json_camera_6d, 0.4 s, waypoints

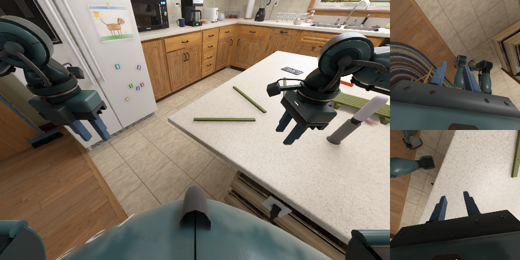R 263 13 381, 0 70 71, 1 -71 70, 40. L -264 15 345, 1 71 70, 100 -1 0, 40. Base. Head 0 45. Camera 434, 0 -71 -71
{"right": {"position": [0.263, 0.013, 0.381], "rotation": [-1.000, -0.009, 0.008, 0.013, -0.710, 0.704], "gripper": 0.040}, "left": {"position": [-0.264, 0.015, 0.345], "rotation": [-0.005, -0.702, 0.712, 1.000, -0.007, 0.000], "gripper": 0.040}, "base": [0.000, 0.000, 0.000], "head": [0.001, 0.784]}

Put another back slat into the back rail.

{"right": {"position": [0.281, -0.047, 0.529], "rotation": [-1.000, -0.009, 0.008, 0.012, -0.710, 0.704], "gripper": 0.040}, "left": {"position": [-0.264, 0.011, 0.343], "rotation": [-0.005, -0.702, 0.712, 1.000, -0.007, -0.001], "gripper": 0.040}, "base": [0.000, 0.000, 0.000], "head": [-0.001, 0.784]}
